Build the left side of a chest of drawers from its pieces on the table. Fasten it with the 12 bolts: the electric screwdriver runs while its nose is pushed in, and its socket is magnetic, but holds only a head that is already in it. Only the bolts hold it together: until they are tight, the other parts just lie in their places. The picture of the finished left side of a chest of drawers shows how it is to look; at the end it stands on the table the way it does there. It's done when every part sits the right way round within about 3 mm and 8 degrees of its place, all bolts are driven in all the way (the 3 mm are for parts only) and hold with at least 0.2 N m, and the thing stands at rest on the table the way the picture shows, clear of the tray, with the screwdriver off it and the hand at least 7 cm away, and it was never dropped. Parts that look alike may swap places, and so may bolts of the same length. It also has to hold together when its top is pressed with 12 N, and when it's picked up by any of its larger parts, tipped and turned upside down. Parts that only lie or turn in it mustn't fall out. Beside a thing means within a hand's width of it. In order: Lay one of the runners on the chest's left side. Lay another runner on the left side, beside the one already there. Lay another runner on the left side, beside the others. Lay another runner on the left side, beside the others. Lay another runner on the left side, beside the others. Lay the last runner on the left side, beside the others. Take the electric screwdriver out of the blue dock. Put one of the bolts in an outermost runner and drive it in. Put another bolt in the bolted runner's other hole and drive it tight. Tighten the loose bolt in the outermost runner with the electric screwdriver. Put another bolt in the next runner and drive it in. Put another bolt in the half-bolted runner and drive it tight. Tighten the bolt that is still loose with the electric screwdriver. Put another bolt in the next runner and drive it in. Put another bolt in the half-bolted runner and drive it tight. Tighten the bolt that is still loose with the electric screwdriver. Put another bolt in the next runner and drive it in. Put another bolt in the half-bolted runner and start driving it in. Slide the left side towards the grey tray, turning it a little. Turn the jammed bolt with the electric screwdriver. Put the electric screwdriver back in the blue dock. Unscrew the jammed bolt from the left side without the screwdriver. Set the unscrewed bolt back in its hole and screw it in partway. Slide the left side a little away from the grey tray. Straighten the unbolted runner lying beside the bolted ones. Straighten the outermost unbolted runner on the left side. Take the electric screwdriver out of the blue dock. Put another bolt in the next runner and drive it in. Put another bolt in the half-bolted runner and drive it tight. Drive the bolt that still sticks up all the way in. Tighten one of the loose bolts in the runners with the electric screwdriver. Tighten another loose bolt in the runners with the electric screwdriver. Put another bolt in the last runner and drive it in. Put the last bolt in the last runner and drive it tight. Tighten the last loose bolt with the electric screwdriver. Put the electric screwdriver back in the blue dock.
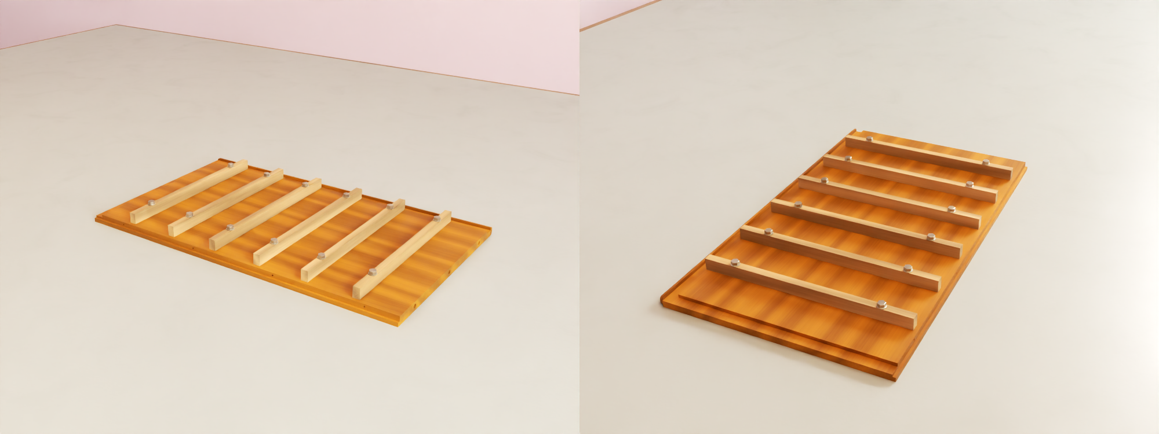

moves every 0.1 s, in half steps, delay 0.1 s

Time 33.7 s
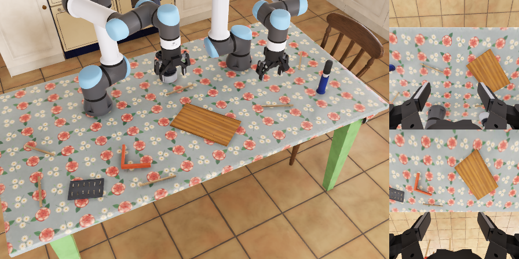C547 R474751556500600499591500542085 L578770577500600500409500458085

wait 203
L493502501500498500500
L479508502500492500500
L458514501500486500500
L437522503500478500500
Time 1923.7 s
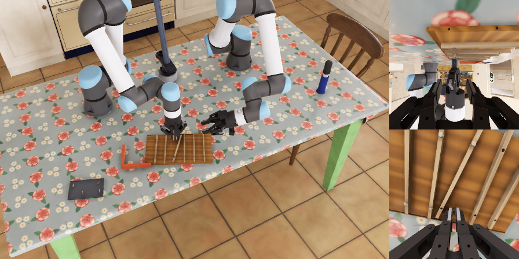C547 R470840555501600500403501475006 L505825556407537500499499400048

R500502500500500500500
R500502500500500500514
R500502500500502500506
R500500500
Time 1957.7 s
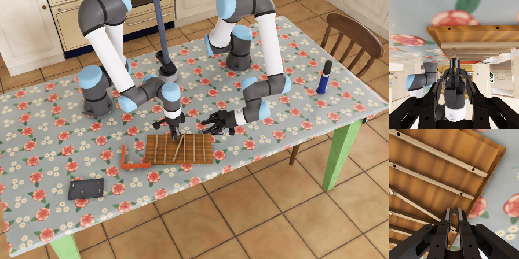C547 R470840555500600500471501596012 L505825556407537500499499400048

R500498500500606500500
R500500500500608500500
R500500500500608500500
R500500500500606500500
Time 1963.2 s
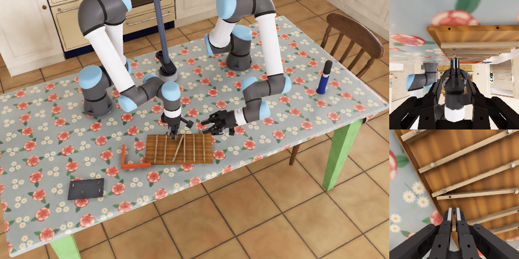C547 R471840555500600499465499406006 L505825556407537500499499400048

hold
hold
hold
hold
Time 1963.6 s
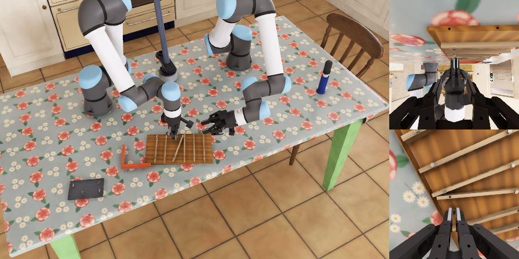C547 R471840555500600499465499406006 L505825556407537500499499400048

hold
hold
hold
R500500500500480500500
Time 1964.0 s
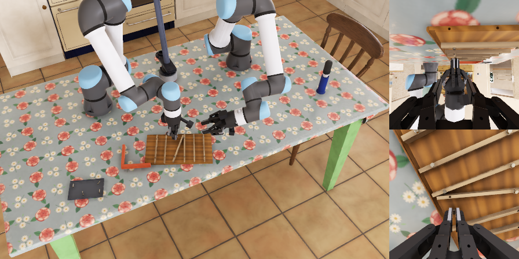C547 R471840555500600499465499406006 L505825556407537500499499400048

R500500500500440500500
R500500500500412500500
R500500500500402500500
R500500500500400500500
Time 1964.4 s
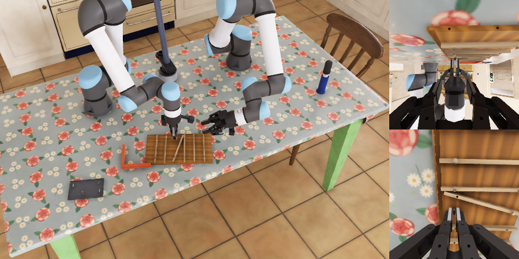C547 R471840555500600499513499401006 L505825556407537500499499400048

R500500500500402500500
R500500500500400500500
R500500500500400500500
R500500500500402500500
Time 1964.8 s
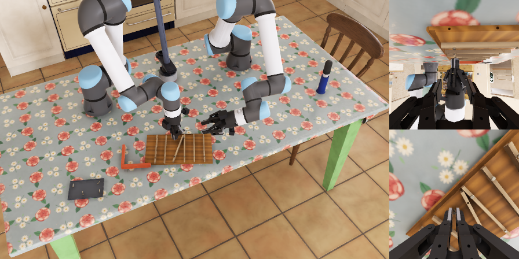C547 R471840555501600499578499437006 L505825556407537500499499400048

R500500500500400500500
R499500502500400500500
R499500502500402500500
R500500500500402500500
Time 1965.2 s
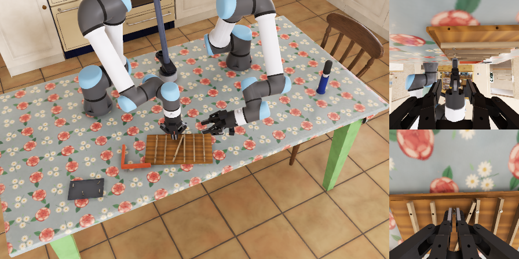C547 R471840555501600499600499508006 L505825556407537500499499400048

R500500500500400500500
R500500500500400500500
R500500500500402500500
R500500500500400500500
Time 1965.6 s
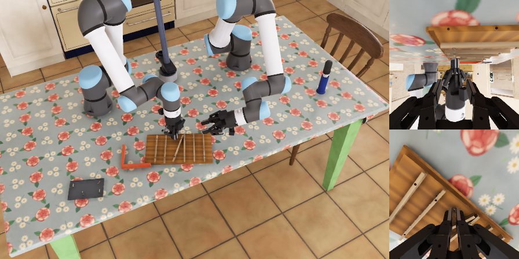C547 R471840555501600500567499574006 L505825556407537500499499400048

R500500500500400500500
R500500500500400500500
R500500500500400500500
R500500500498400499500
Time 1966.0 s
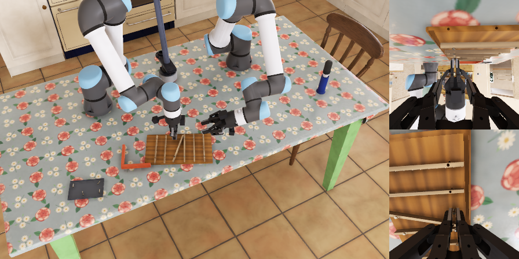C547 R471840555501600500497500600006 L505825556407537500499499400048

R500500500498402499500
R500500500500400500500
R500500500500400500500
R500500500500400500500
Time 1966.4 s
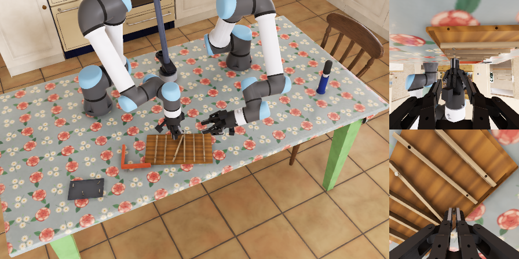C547 R471840555501600500429500570006 L505825556407537500499499400048

R500500500500400500500
R500500500500402500500
R500500500498400499500
R501500498498420499500
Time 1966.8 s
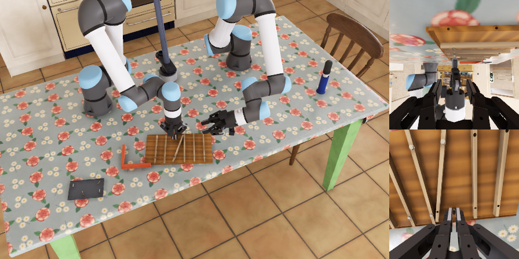C547 R471840555500600500400500502006 L505825556407537500499499400048

R501500498500460500500
hold
hold
hold
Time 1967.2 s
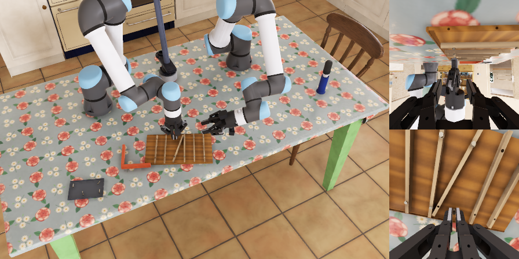C547 R471840555500600500403500475006 L505825556407537500499499400048

hold
hold
hold
hold
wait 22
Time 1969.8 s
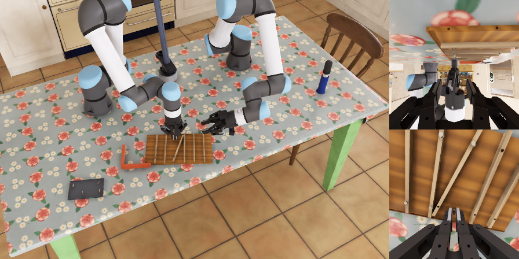C547 R471840555500600500403500475006 L505825556407537500499499400048

hold
hold
hold
hold
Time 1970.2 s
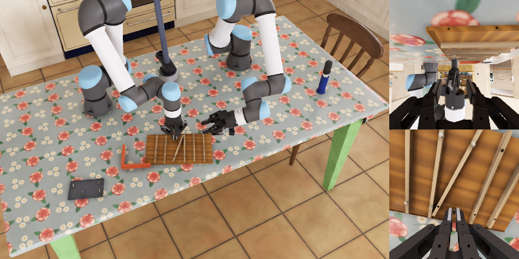C547 R471840555500600500403500475006 L505825556407537500499499400048

hold
hold
hold
hold
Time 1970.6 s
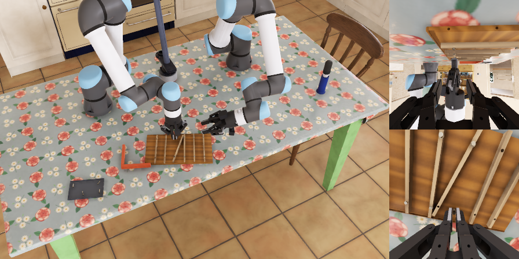C547 R471840555500600500403500475006 L505825556407537500499499400048

hold
hold
hold
hold
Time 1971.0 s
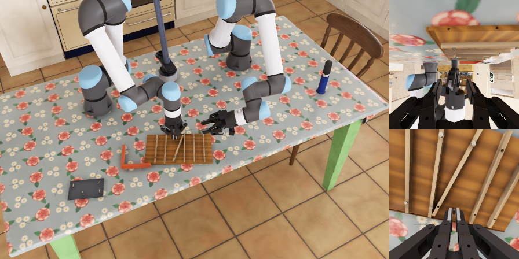C547 R471840555500600500403500475006 L505825556407537500499499400048

R500500500500500500514
R500500500500500500506
R500500500
hold
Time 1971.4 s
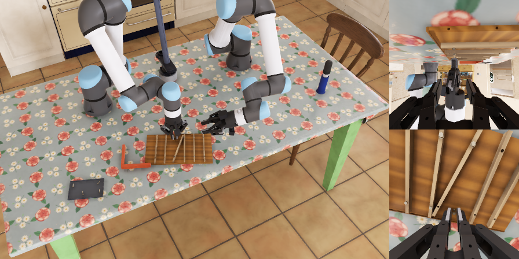C547 R471840555500600500403500475012 L505825556407537500499499400048

hold
hold
R500500500500524500500
R500500500500566500500
R500500500500598500500
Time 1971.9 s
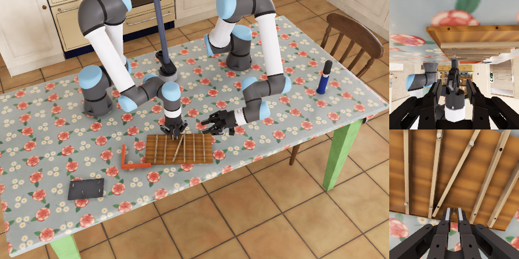C547 R471840555500600500402500482012 L505825556407537500499499400048

R500500500500606500500
R500500500500606500500
R500500500500608500500
R500500500500608500500
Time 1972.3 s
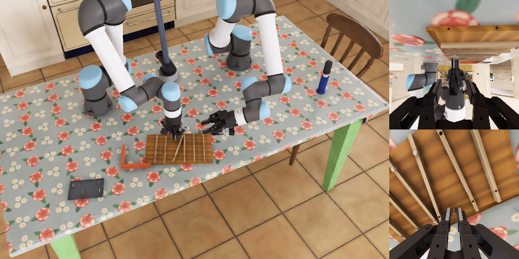C547 R471840555501600500417500556012 L505825556407537500499499400048

R500500500500608500500
R500500500500608500500
R500500500500608500500
R500500500500606500500
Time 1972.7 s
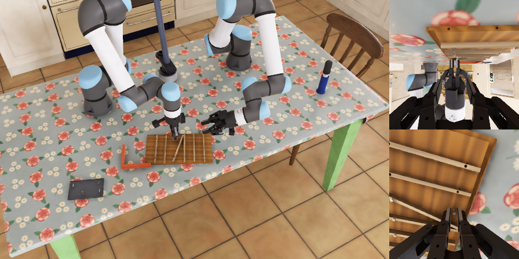C547 R471840555501600500485500599012 L505825556407537500499499400048

R500500500500608500500
R500500500500606500500
R500500500500608500500
R500500500500606500500
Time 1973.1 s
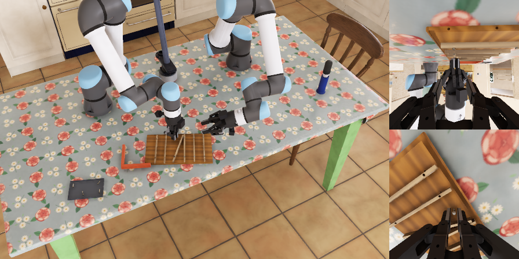C547 R471840555501600499562500579012 L505825556407537500499499400048

R500500500500608500500
R500500500500606500500
R500500500500606500500
R500500500500606500500
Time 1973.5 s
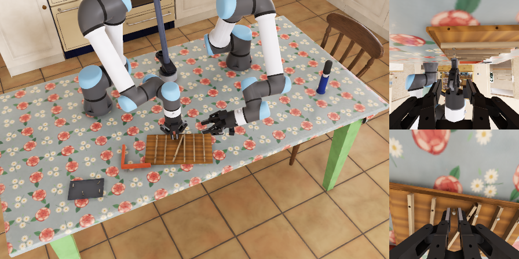C547 R471840555500600499600500509012 L505825556407537500499499400048

R500500500501606498500
R500500500501608498500
R500498500500608500500
R500498500500608500500
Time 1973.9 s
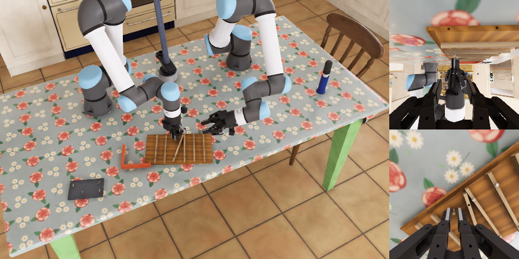C547 R471840555501600499574499433012 L505825556407537500499499400048

R500500500500606500500
R500500500500606500500
R500500500500606500500
R500500500500584500500
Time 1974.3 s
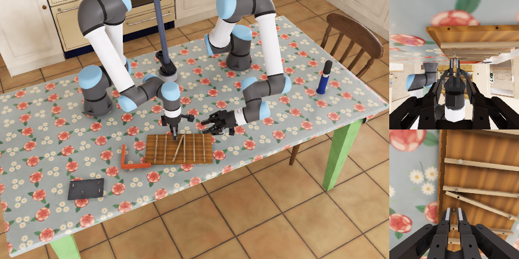C547 R471840555500600499502499400012 L505825556407537500499499400048

R500500500500540500500
hold
R500500500
hold
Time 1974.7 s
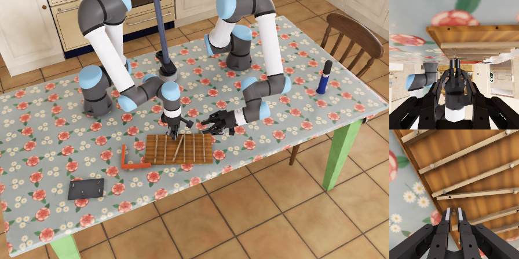C547 R471839555500600499465500406012 L505825556407537500499499400048

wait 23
R500500500500500500488
hold
hold
hold
